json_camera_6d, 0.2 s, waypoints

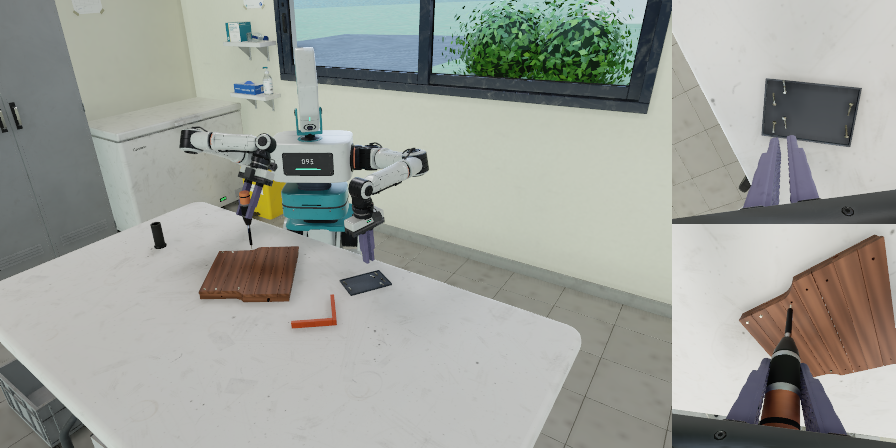R -321 -36 1681, -29 96 0, 79 24 -57, 36. L 109 113 1597, 12 86 49, -80 38 -47, 10. Base. Camera 875, -4 -90 -44
{"right": {"position": [-0.321, -0.036, 1.681], "rotation": [0.542, 0.169, 0.823, 0.788, 0.238, -0.567], "gripper": 0.036}, "left": {"position": [0.109, 0.113, 1.597], "rotation": [0.590, 0.335, -0.734, -0.797, 0.382, -0.467], "gripper": 0.010}, "base": [0.000, 0.000, 0.000]}

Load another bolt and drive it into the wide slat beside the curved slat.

{"right": {"position": [-0.320, -0.035, 1.681], "rotation": [0.542, 0.169, 0.823, 0.788, 0.238, -0.568], "gripper": 0.000}, "left": {"position": [0.111, 0.124, 1.600], "rotation": [0.594, 0.333, -0.732, -0.795, 0.384, -0.470], "gripper": 0.010}, "base": [0.000, 0.000, 0.000]}
